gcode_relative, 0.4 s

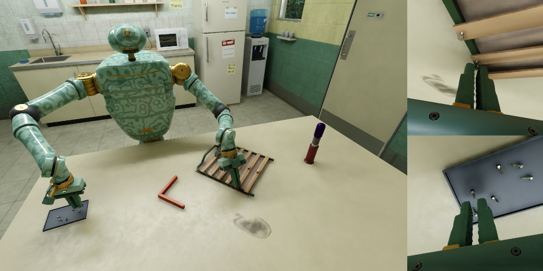R 572 -293 38, 0 0 -100, 0 -100 0, 9. L 646 368 44, 49 10 -87, -19 98 0, 5. Base. Camera 1193 99 692, -81 19 -55, 25 97 -3

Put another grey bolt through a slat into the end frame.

T1 G91 G1 X0.0 Y0.0 Z0.0 A0.0 B0.0 C0.0 S9.3
T2 G91 G1 X-1.3 Y0.6 Z-1.0 A0.0 B0.0 C0.0 S4.9
